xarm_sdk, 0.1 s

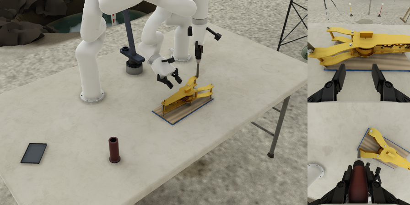R 366 136 242, 6 4 -100, 50 -87 -1, 30. L 320 19 73, 88 5 -46, 6 -100 0, 60. Camera 1324 -1012 1020, -60 53 -60, 65 76 2
right.set_servo_cartesian([365.7, 136.0, 242.0, -179.7, -4.4, 29.8])
right.set_gripper_position(287)
left.set_servo_cartesian([319.6, 18.6, 73.3, -179.8, -62.4, 3.2])
left.set_gripper_position(577)

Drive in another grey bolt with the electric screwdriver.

right.set_servo_cartesian([364.2, 134.6, 233.6, -179.6, -3.9, 29.8])
right.set_gripper_position(0)
left.set_servo_cartesian([319.6, 18.7, 73.3, -179.8, -62.4, 3.2])
